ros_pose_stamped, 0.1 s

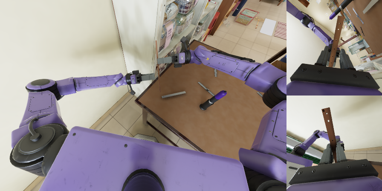R 548 3 260, -19 97 -18, 76 3 -65, 18. L 489 28 193, 19 -97 17, 76 4 -65, 38. Base. Camera 114 12 640, 47 9 -88, 19 -98 0
right_pose: {position: {x: 0.5480, y: 0.0031, z: 0.2597}, orientation: {x: -0.663, y: -0.385, z: -0.208, w: 0.607}}
right_gripper: {position: 0.0179}
left_pose: {position: {x: 0.4895, y: 0.0276, z: 0.1931}, orientation: {x: 0.209, y: 0.609, z: -0.662, w: 0.383}}
left_gripper: {position: 0.0376}
base: {forward: 0.0000, left: 0.0000, turn_left: 0.000}

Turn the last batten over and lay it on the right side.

right_pose: {position: {x: 0.5480, y: 0.0031, z: 0.2598}, orientation: {x: -0.663, y: -0.385, z: -0.208, w: 0.607}}
right_gripper: {position: 0.0005}
left_pose: {position: {x: 0.4961, y: 0.0081, z: 0.1973}, orientation: {x: 0.208, y: 0.610, z: -0.662, w: 0.383}}
